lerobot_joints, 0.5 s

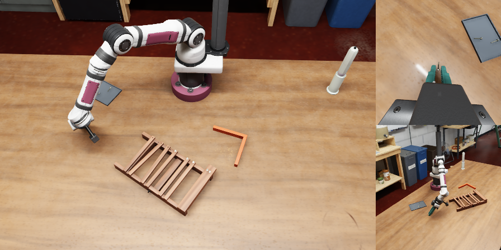R joints 47 58 84 -59 59 112, 217 -415 16, -42 -32 -85, -61 80 0, 13. Camera 903 62 1084, -55 -5 -84, -6 100 -3
{"j1.pos": 46.6, "j2.pos": 57.8, "j3.pos": 84.2, "j4.pos": -58.6, "j5.pos": 59.4, "j6.pos": 111.6, "grip.pos": 16}

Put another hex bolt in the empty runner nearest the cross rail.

{"j1.pos": 42.6, "j2.pos": 62.4, "j3.pos": 81.1, "j4.pos": -69.3, "j5.pos": 68.2, "j6.pos": 117.5, "grip.pos": 16}
